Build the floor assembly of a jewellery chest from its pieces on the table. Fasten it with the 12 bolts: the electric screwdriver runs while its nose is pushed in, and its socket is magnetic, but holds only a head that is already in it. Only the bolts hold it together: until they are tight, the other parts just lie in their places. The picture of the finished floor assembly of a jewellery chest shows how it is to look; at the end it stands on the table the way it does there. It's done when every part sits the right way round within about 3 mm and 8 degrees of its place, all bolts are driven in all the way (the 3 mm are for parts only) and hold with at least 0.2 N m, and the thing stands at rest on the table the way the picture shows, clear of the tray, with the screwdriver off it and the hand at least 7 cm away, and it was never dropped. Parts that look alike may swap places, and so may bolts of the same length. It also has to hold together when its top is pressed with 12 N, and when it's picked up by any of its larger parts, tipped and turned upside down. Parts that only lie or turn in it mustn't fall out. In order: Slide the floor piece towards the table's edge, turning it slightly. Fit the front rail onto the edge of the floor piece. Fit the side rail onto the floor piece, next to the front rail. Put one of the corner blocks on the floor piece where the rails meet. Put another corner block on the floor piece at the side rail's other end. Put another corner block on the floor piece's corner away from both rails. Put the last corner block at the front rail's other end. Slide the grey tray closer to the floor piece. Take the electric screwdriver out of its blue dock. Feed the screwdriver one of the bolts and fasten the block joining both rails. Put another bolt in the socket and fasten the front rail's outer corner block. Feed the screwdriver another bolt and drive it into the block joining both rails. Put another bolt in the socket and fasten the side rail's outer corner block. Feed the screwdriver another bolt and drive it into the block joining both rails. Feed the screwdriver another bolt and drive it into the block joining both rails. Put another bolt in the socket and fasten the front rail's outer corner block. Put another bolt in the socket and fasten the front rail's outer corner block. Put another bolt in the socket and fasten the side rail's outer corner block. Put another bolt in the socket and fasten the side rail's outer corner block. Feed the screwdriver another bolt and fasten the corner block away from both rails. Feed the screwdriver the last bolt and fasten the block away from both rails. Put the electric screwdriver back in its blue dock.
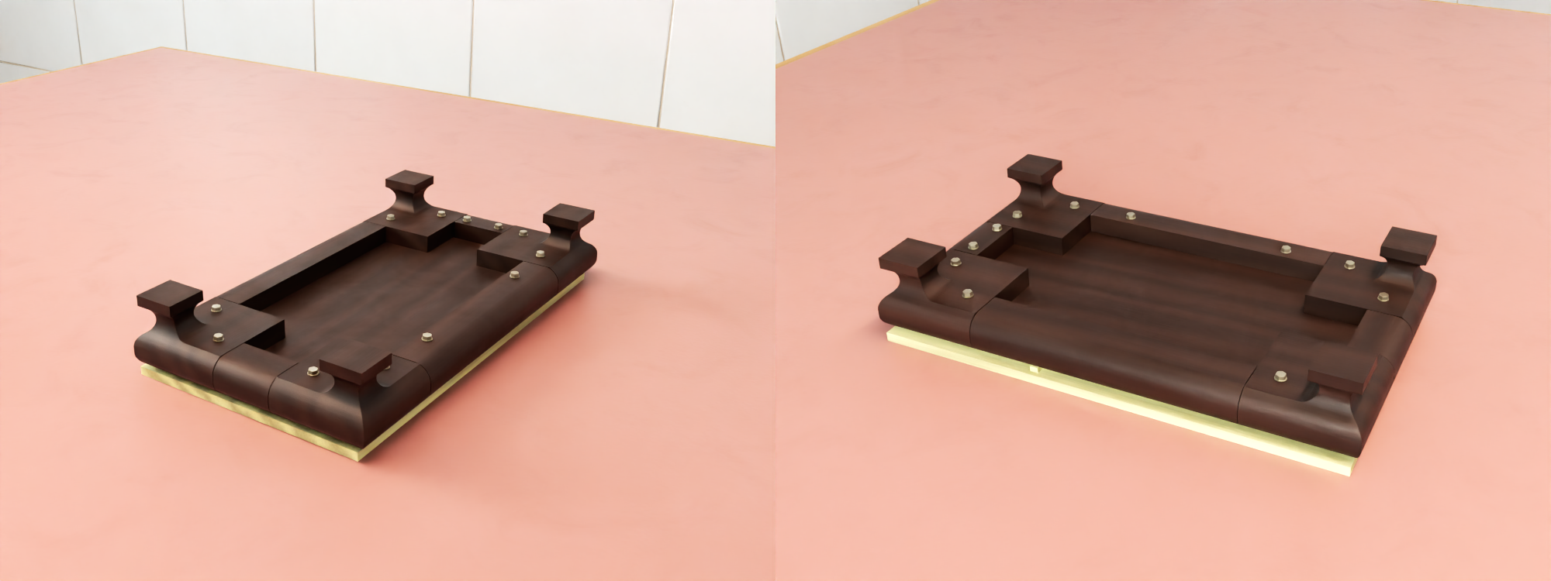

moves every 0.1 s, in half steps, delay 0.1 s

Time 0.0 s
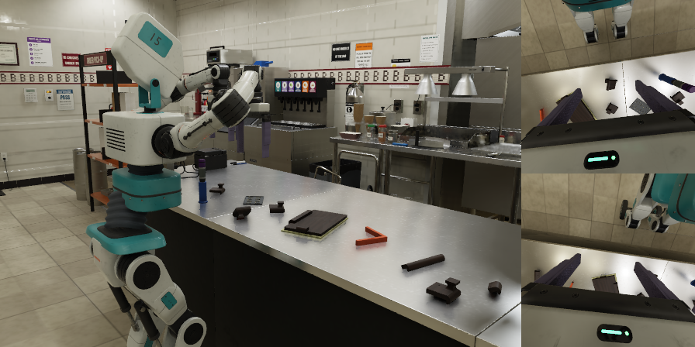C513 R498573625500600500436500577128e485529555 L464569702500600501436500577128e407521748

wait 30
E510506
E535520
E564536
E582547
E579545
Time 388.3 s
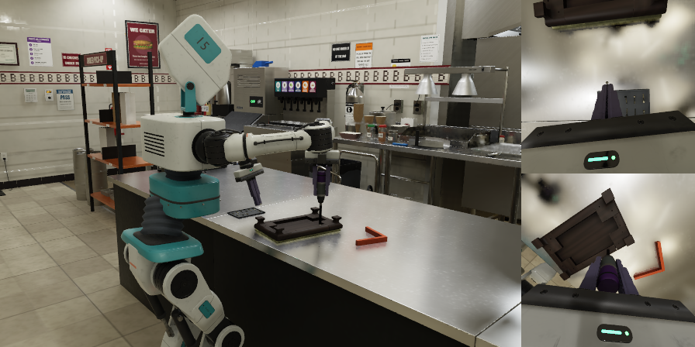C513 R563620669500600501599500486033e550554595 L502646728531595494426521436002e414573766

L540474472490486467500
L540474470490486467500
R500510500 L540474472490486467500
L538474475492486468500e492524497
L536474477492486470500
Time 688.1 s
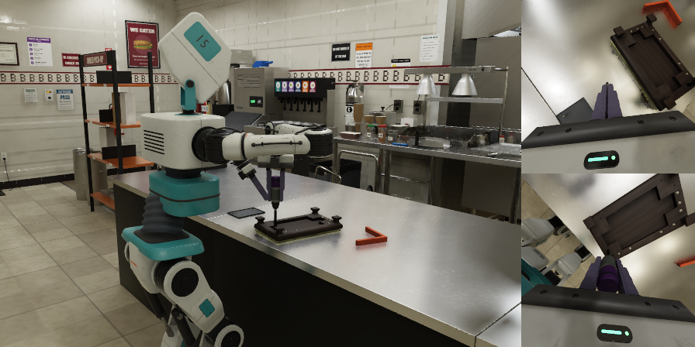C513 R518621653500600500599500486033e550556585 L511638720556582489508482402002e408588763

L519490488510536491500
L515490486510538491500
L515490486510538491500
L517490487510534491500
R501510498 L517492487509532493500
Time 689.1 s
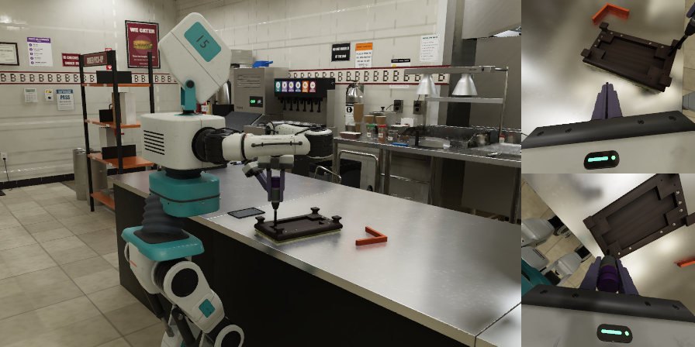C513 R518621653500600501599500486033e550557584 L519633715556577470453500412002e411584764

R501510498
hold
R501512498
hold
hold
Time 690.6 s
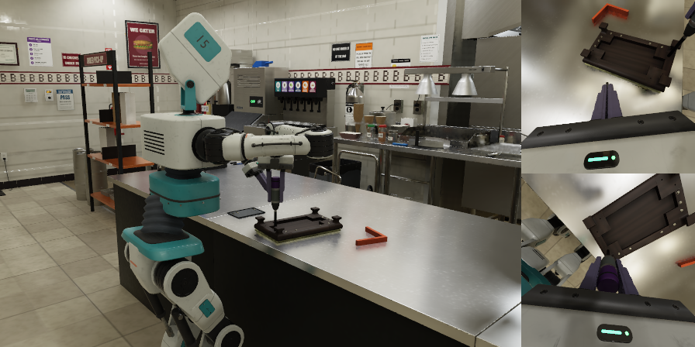C513 R518622653500600500599500486033e550557585 L519633715556577470453500412002e411585764

hold
hold
hold
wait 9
R500506500
R500502500500498500500
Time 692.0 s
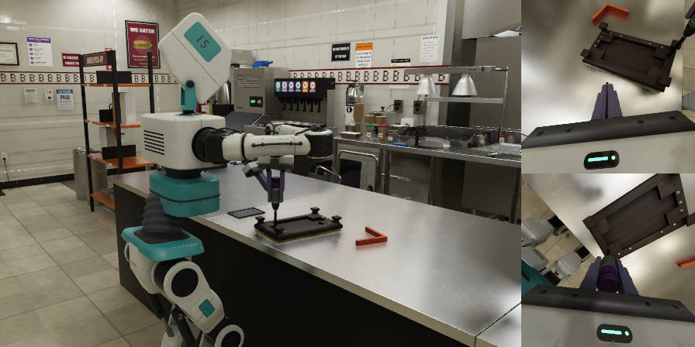C513 R518622653500600500599500486033e550557585 L519633715556577470453500412002e411585764

R500496500
R500492500500498500500
R500486500500498500500
R501472503500498500500
R503462510504496501500
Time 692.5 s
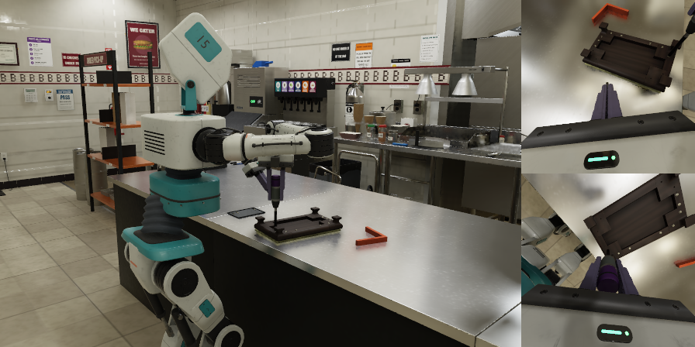C513 R518619653500600500599501488033e550556585 L519633715556577470453499412002e411585764

R511464523508492507500
R522468540512486513500
R533478558519478519500
R538484573526474524500
R542488580529470527500
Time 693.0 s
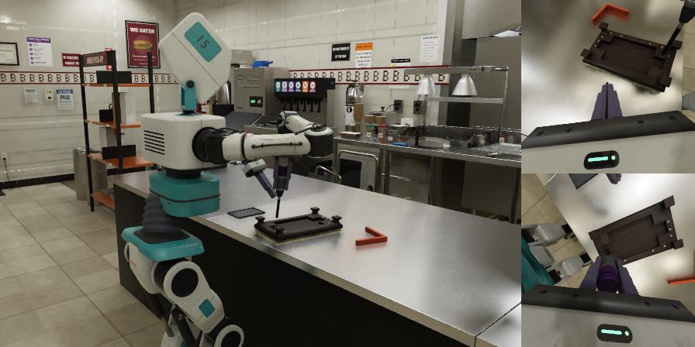C513 R524611663486598511599513503033e549556584 L519633715556577470453500412002e411584764

R546490586529468525500
R547490589531468526500e504524544
R547490589531468526500
R544488585531470526500
R537490577527472524500
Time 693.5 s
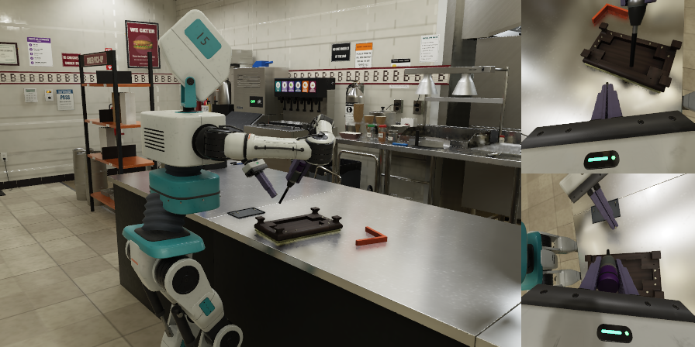C513 R537609687455585528587533538033e550563594 L519633714556577470453499412002e411583764

R528492565523476519500
R514500551518482515500
R503504533512488508500
R498506518507494505500
R497502508
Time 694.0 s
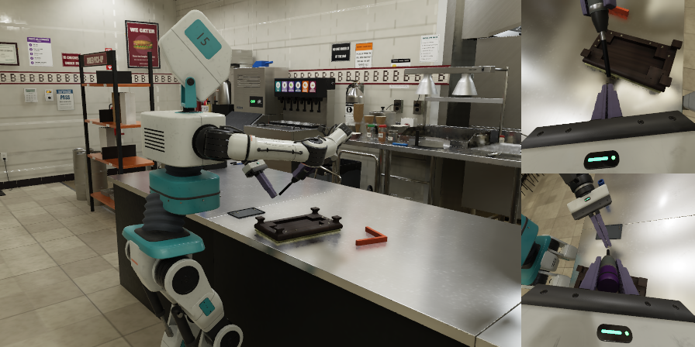C513 R542608701438571532572537558033e548568613 L519633715556577470453499412002e411583764

hold
hold
R500498500
hold
hold
L500500500
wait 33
R496496505490510505500
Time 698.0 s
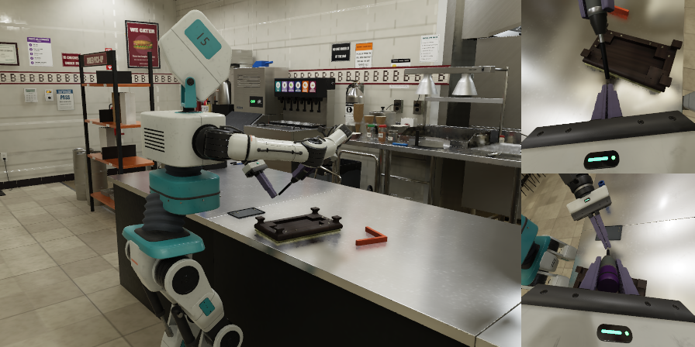C513 R541609702437571533572537558033e547569614 L519633715556577470453499412002e411583764

R492494512479524512500
R492494510469538517500
R494498504461546520500 L500498500
R497500501459548521500
R497500501458548523500
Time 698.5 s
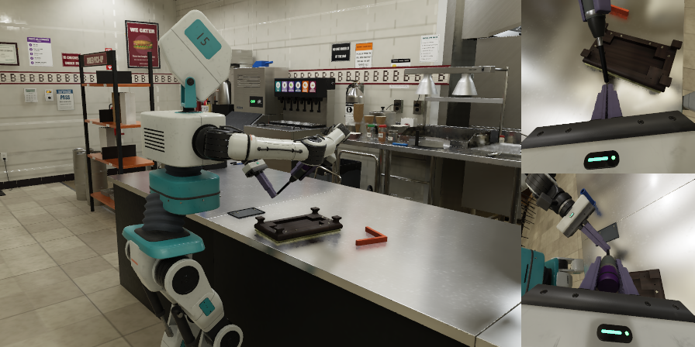C513 R540608703438571533578559522033e547567615 L519633715556577470453500412002e411583764

R498500499458548523500
R498498499459548521500
R498498499459546520500
R498498499461544520500
R500500500466538520500
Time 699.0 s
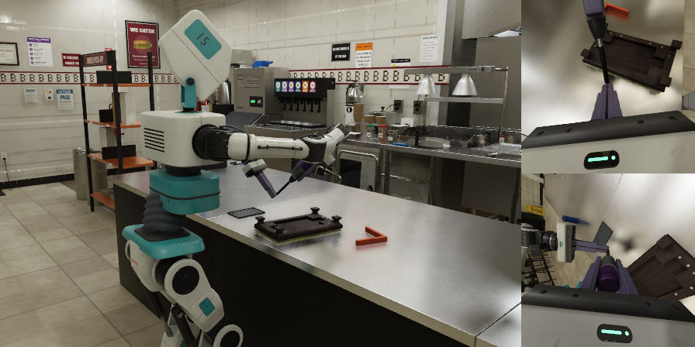C513 R539608703438571533561570463033e548566615 L519633715556577470453499412002e411583764

R497500501473532516500
R497500501492510504500
R497500501515482493500
R498500499531464485500
R498502499538458484500
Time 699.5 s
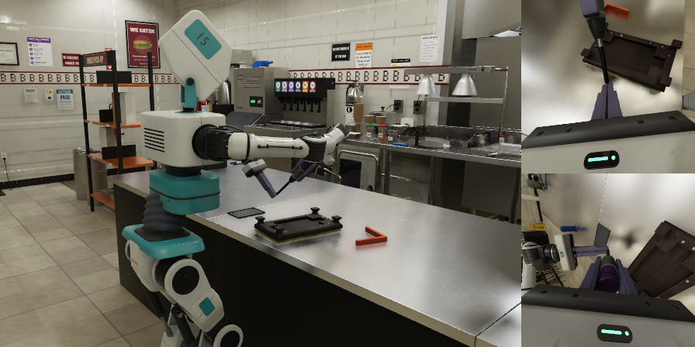C513 R539609704438571533555569454033e548565615 L519633715556578470453499412002e411583764

R498500499538458482500
R497500501536458481500
R497500501536456481500
R498502499538456484500
R501500498538458482500
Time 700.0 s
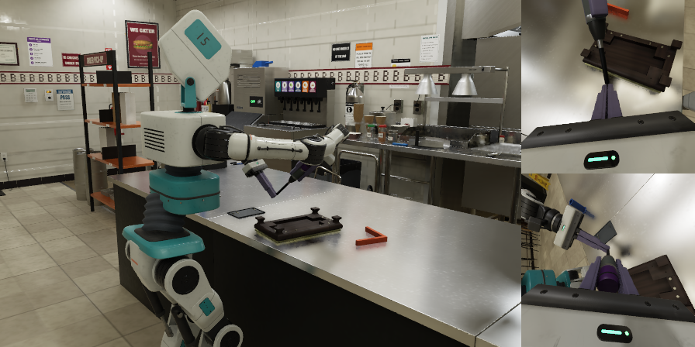C513 R539609704438571533576564506033e547567615 L519633715556578470453499412002e411583764

R498500499536458481500
R498500499536458483500
R498500499534460482500
R498500499534462482500
R497500501531464483500
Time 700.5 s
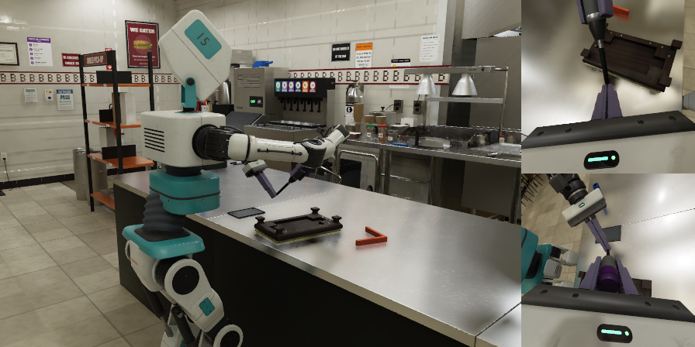C513 R539609704438571533574540554033e547569615 L519633715556577470453499412002e411583764

R497500501520476490500
hold
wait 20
L501500498500500500515
hold
hold
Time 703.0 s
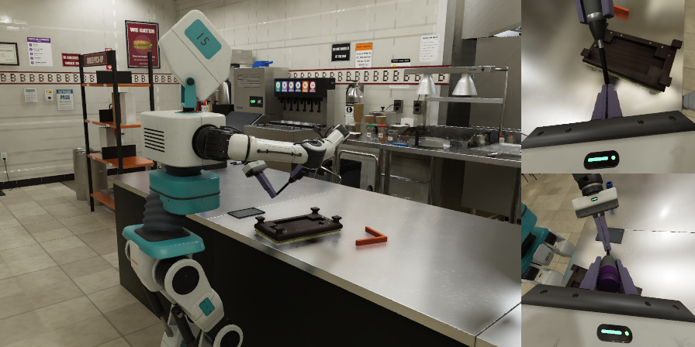C513 R539609704437571533567528569033e547570615 L519633715556578470453499412002e411583764

hold
hold
L497500501
R503496499 L497500503
R505494498 L492498506
R506490496 L487496508500498500500
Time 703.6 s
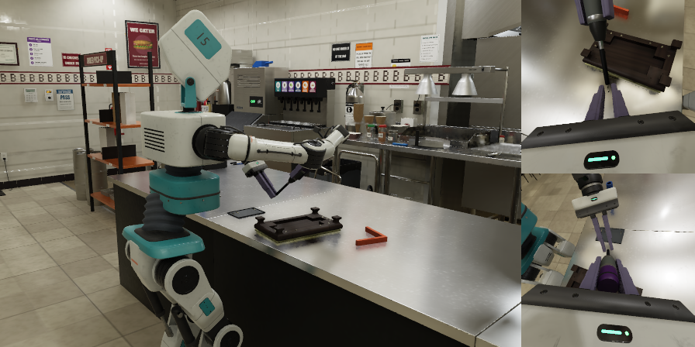C513 R539609704437571532567528568033e547570616 L519633715556578470453500412017e411583764

R510486495497504497500 L482498509497490503500
R517482495492510493500 L480500510494482504500
R524478498487516489500 L480502514493472508500
R527474501482522485500 L478508514490460511500
R534474501477530481500 L478512514488454511500
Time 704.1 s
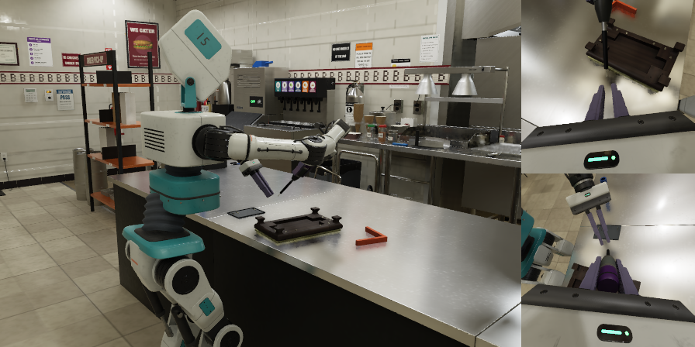C513 R543606703443576532573529562033e547566615 L514633718557579475466495406017e406583764

R537478503474534478500 L476512515487452512500
R542484502472536477500 L476512515485450512500
R544490501472536477500 L476514515485448512500
R545498499472536477500 L476514515487448512500
R545506499472536477500 L476512515486450514495
